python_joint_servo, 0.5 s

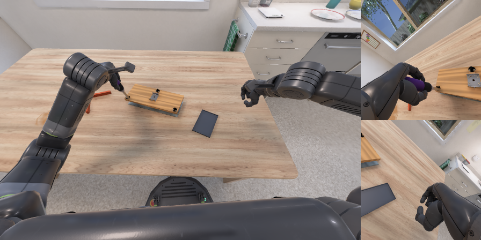R joints 112 77 -110 129 59 -64 61, 433 -299 162, -1 0 -100, 100 0 -1, 1, tips 17 35 106, 18 59 107, 6 43 74, -10 40 66, -21 39 60. L joints 49 35 -30 120 17 -102 48, 534 241 198, 24 8 -97, -93 -25 -25, 23, tips 15 -27 124, 24 -65 125, 6 -66 125, -11 -42 57, -22 -42 51. Torso joints 245. Base. Head -3 53. Camera 106 -5 559, 53 -3 -85, -6 -100 0
right.servo_j([1.954, 1.336, -1.914, 2.254, 1.038, -1.123, 1.059])
right.gripper.move(0.001)
right.move_thumb(0.017, 0.035, 0.106)
right.move_index(0.018, 0.059, 0.107)
right.move_middle(0.006, 0.043, 0.074)
right.move_ring(-0.010, 0.040, 0.066)
right.move_little(-0.021, 0.039, 0.060)
left.servo_j([0.852, 0.614, -0.527, 2.090, 0.288, -1.774, 0.836])
left.gripper.move(0.023)
left.move_thumb(0.015, -0.027, 0.124)
left.move_index(0.024, -0.065, 0.125)
left.move_middle(0.006, -0.066, 0.125)
left.move_ring(-0.011, -0.042, 0.057)
left.move_little(-0.022, -0.042, 0.051)
torso.move(0.245)
base.move(0.000, 0.000, 0.000)
head.move(-0.059, 0.922)

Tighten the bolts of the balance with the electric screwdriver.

right.servo_j([1.954, 1.336, -1.914, 2.254, 1.037, -1.123, 1.060])
right.move_thumb(0.018, 0.035, 0.106)
right.move_middle(0.006, 0.043, 0.073)
right.move_ring(-0.010, 0.040, 0.065)
left.servo_j([0.815, 0.639, -0.528, 2.192, 0.228, -1.773, 0.867])
left.gripper.move(0.008)
left.move_thumb(0.015, -0.049, 0.117)
left.move_index(0.022, -0.053, 0.121)
left.move_middle(0.006, -0.054, 0.120)
left.move_ring(-0.010, -0.042, 0.056)
left.move_little(-0.021, -0.042, 0.051)
